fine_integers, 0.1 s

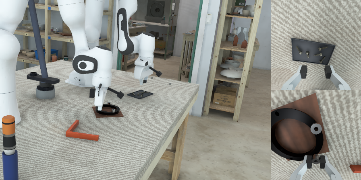R 373 -72 44, 0 0 -100, 36 -93 0, 16. L 443 336 89, 0 0 -100, -9 -100 0, 37. Camera 952 -1217 528, -32 90 -29, 93 36 9
37292,-7162,4439,30844,5789,-40,1604,44305,33561,8938,31350,-1342,-60,3729

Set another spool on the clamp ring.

37269,-7153,4447,30824,5806,-34,1217,45491,38709,9141,31391,-359,-11,3729
